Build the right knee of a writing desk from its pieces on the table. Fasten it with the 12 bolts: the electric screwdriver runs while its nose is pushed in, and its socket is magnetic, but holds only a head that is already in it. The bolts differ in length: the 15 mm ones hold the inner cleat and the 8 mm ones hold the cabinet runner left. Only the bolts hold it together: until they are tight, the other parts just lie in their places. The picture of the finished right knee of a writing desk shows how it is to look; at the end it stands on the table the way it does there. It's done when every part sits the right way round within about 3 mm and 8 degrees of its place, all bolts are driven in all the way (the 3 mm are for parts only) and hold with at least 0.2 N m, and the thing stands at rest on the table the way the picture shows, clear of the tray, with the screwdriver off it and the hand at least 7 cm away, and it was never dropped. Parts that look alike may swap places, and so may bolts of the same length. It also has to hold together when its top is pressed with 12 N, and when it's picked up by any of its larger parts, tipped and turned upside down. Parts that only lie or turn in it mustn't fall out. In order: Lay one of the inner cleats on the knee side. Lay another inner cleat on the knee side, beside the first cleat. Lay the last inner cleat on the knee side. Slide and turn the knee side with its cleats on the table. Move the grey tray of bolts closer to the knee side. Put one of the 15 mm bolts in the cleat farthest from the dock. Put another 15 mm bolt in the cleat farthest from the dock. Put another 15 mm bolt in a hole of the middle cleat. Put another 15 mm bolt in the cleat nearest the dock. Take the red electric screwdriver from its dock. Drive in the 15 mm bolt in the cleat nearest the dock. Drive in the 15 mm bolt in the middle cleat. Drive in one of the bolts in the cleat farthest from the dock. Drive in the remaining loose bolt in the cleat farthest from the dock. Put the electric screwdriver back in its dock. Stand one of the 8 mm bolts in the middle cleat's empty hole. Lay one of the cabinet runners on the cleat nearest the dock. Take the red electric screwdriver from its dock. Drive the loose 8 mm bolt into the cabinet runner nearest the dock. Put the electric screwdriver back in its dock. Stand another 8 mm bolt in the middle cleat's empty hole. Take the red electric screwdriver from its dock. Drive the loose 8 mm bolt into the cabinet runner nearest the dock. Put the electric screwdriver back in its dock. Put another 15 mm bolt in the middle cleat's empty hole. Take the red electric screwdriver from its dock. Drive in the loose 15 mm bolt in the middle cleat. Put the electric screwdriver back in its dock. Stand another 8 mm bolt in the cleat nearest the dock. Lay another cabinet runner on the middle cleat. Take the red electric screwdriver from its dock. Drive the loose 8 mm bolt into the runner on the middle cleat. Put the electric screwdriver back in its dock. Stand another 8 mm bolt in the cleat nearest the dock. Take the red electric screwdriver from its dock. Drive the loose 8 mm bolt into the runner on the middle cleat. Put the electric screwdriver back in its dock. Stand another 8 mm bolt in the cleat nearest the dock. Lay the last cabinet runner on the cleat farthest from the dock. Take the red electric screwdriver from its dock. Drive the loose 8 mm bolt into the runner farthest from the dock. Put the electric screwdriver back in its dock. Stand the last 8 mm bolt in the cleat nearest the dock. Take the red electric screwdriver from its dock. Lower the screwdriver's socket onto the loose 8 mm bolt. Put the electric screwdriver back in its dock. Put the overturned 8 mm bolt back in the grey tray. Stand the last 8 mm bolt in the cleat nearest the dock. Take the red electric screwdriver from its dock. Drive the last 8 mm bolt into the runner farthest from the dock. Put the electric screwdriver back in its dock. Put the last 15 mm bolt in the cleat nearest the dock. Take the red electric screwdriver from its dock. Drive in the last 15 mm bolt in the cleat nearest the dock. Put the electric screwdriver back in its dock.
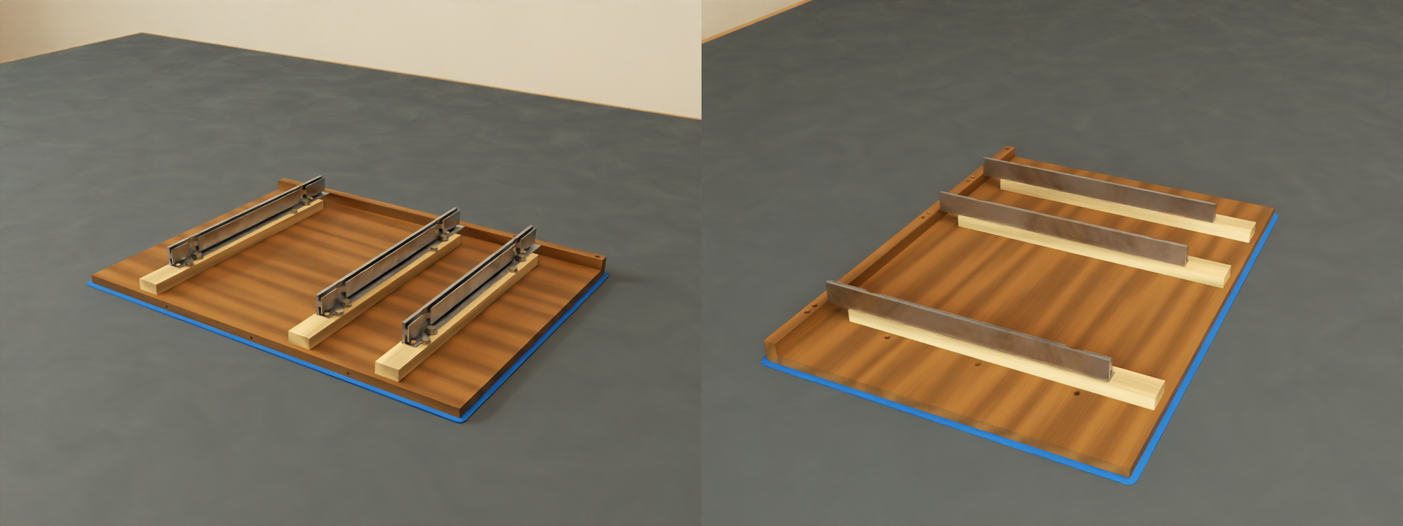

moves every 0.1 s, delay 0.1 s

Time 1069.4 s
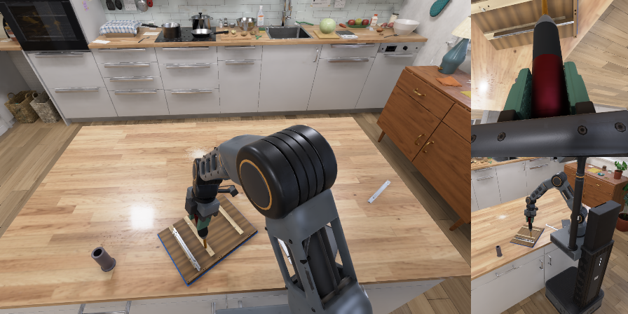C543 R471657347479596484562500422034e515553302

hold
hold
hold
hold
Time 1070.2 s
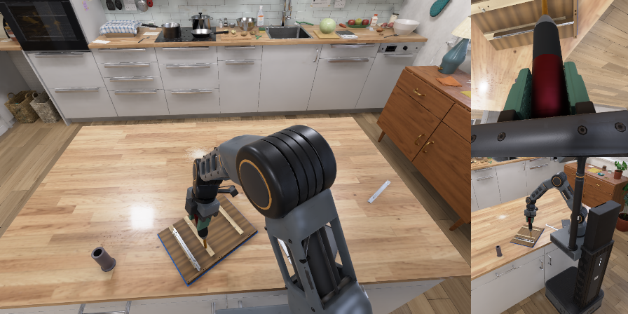C543 R471658347479596484562500422034e515553302

hold
hold
hold
R500503500
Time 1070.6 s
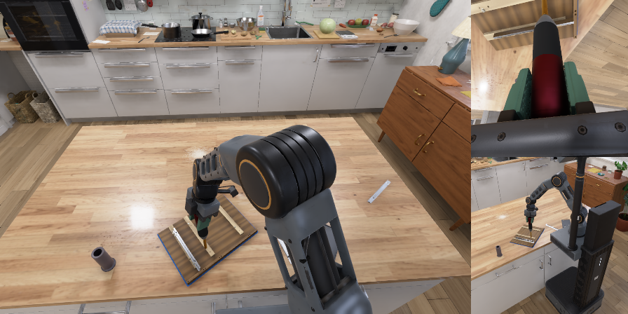C543 R471658347479596484562500422034e515553302

hold
hold
hold
hold
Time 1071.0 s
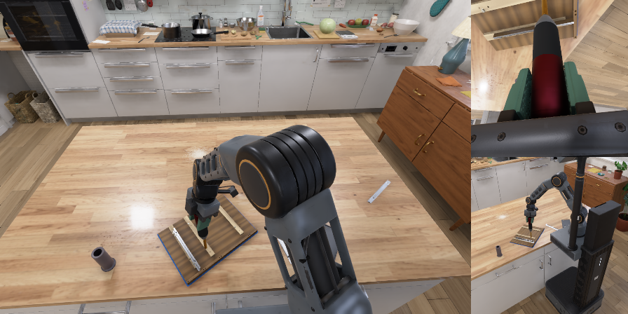C543 R471658347479596484562500422034e515553302

hold
hold
hold
R501503500
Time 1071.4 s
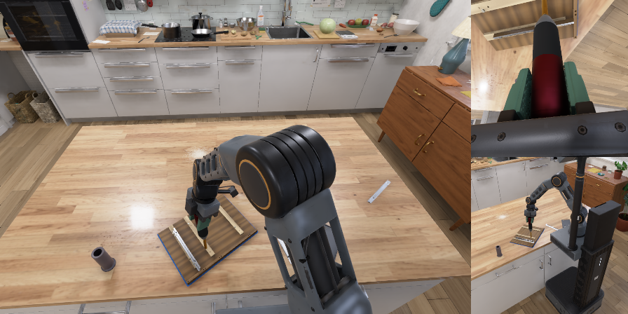C543 R471658347479596484562500422034e515553302

hold
R501503500
hold
R500503500
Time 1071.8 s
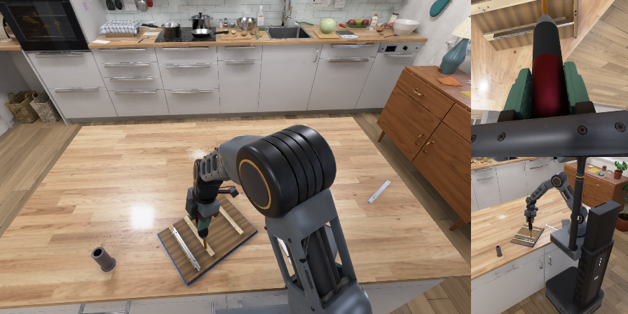C543 R472658347479596484562500422034e515553302

hold
R500503500
hold
hold
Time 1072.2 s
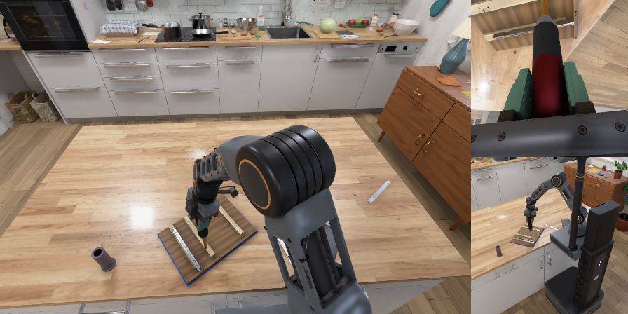C543 R472658347479596484562500422034e515553302

R500503500
hold
R501503500
R501503501
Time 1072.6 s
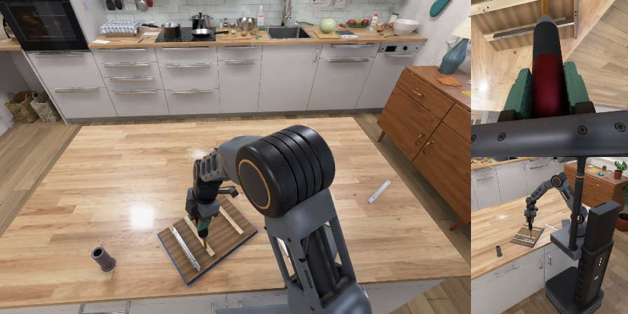C543 R471658347479596484562500422034e515553302

hold
R500503500
hold
R500503500
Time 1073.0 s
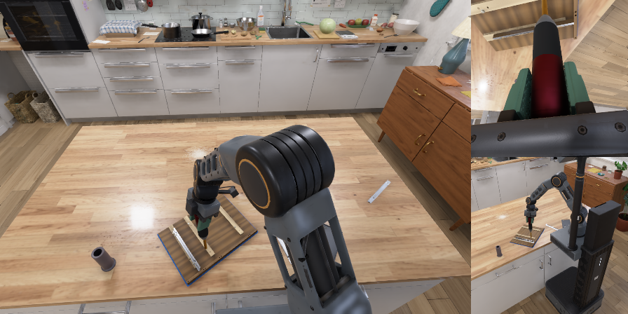C543 R472659347479596483563500422034e515553302

hold
R500502500
R500500500
R500499500
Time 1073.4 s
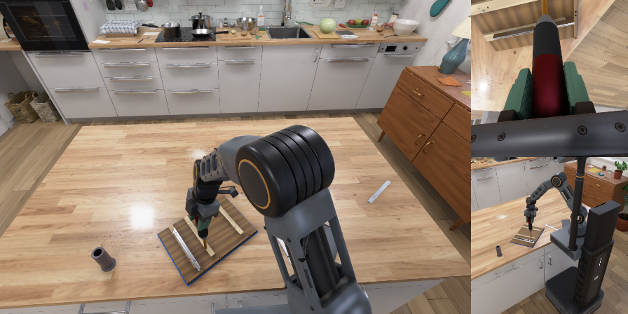C543 R471658347479596483562500422034e515553302

R501499500
R501499500
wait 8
R500499500
R500498500
R499496500
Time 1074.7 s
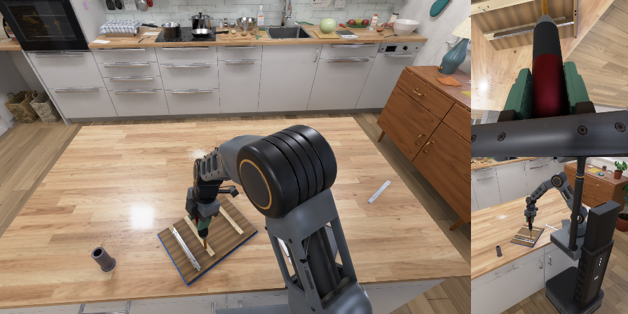C543 R472658347479596484562500422034e515553302

R500495500
hold
R501496500
hold
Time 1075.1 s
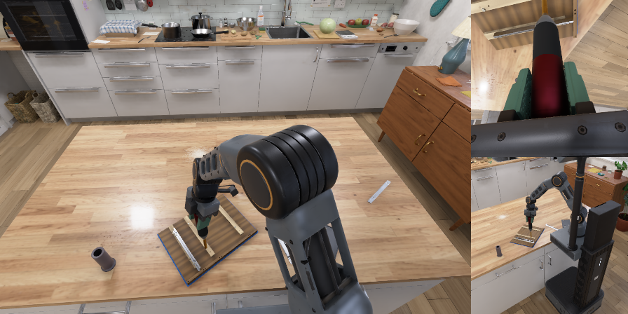C543 R472657347479596484562500421034e516553301

hold
hold
hold
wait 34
R500495500
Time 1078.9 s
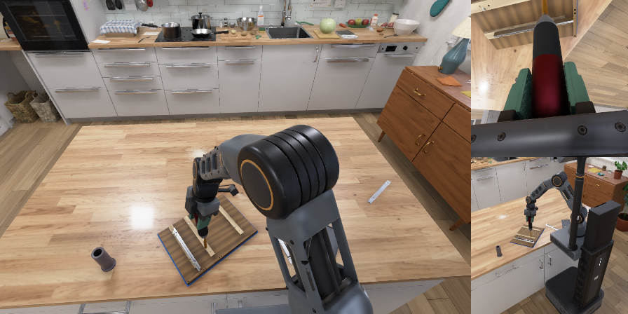C543 R472656347479596484562500421034e516552301

R499487499
R492482498
R481483496501499500500
R471486495
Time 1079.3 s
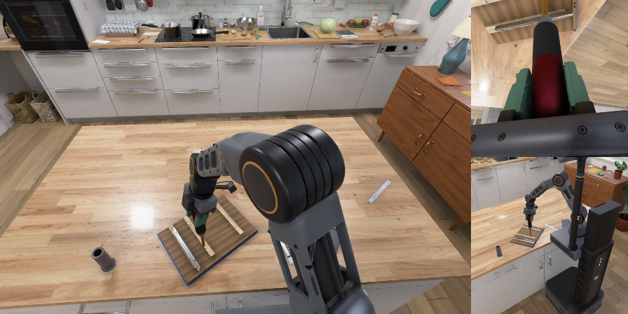C543 R469651346479596484562500422034e516551299

R463487494500502499500
R458486492499504498500
R455485491499506498500
R454485491499509497500
